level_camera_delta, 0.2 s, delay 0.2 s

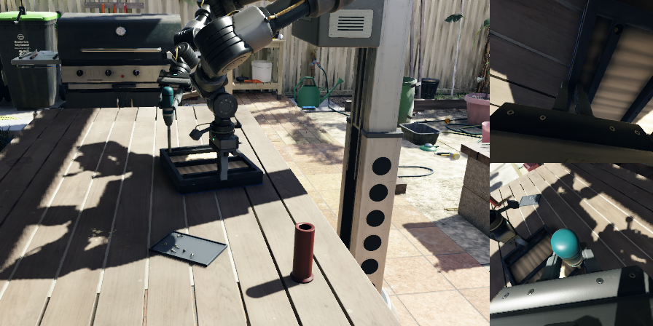R -240 343 1476, -19 63 -75, -97 0 24, 36. L -57 498 1273, 0 100 0, -35 0 94, 13. Base. Camera 543, 1 34 94, 100 -2 0

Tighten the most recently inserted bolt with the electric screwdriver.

R500502500499496500465 L500498500500500500487 B500500500
